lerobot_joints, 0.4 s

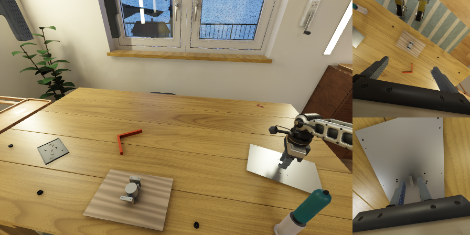R joints 64 60 -84 53 -90 69 -62, 462 -526 34, 0 0 -100, 81 -59 0, 30. L joints 132 22 -89 75 -54 115 -117, 393 93 533, 0 -1 -100, -1 100 -1, 110. Torso joints 424. Base. Head -9 35. Camera 127 -14 554, 81 -13 -57, -16 -99 0
{"right_j1.pos": 63.5, "right_j2.pos": 60.0, "right_j3.pos": -83.5, "right_j4.pos": 53.1, "right_j5.pos": -90.4, "right_j6.pos": 68.9, "right_j7.pos": -61.9, "right_grip.pos": 28, "left_j1.pos": 132.4, "left_j2.pos": 21.8, "left_j3.pos": -88.6, "left_j4.pos": 75.2, "left_j5.pos": -53.5, "left_j6.pos": 114.8, "left_j7.pos": -117.4, "left_grip.pos": 100, "t1.pos": 424.2, "forward.pos": 0.0, "left.pos": 0.0, "turn_left.pos": 0.0, "pan.pos": -9.3, "tilt.pos": 35.1}

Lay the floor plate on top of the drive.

{"right_j1.pos": 62.2, "right_j2.pos": 58.8, "right_j3.pos": -83.5, "right_j4.pos": 51.2, "right_j5.pos": -90.0, "right_j6.pos": 67.4, "right_j7.pos": -62.7, "right_grip.pos": 28, "left_j1.pos": 132.4, "left_j2.pos": 21.8, "left_j3.pos": -88.6, "left_j4.pos": 75.2, "left_j5.pos": -53.5, "left_j6.pos": 114.8, "left_j7.pos": -117.4, "left_grip.pos": 100, "t1.pos": 424.2, "forward.pos": 0.0, "left.pos": 0.0, "turn_left.pos": 0.0, "pan.pos": -9.3, "tilt.pos": 35.1}
